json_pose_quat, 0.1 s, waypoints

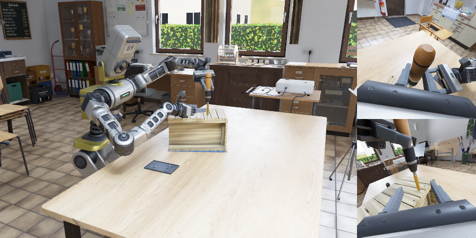R 513 45 253, 63 77 -11, 77 -64 0, 70. L 554 82 356, 44 -74 -51, -86 -51 0, 30. Base. Camera 846 -1460 662, -27 92 -29, 96 28 0
{"right": {"position": [0.513, 0.045, 0.253], "rotation": [0.285, -0.676, -0.316, -0.601], "gripper": 0.070}, "left": {"position": [0.554, 0.082, 0.356], "rotation": [0.244, 0.754, -0.433, 0.429], "gripper": 0.030}, "base": [0.000, 0.000, 0.000]}

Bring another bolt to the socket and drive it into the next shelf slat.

{"right": {"rotation": [0.284, -0.677, -0.318, -0.601]}, "left": {"position": [0.554, 0.081, 0.351], "rotation": [0.245, 0.756, -0.436, 0.423], "gripper": 0.000}}
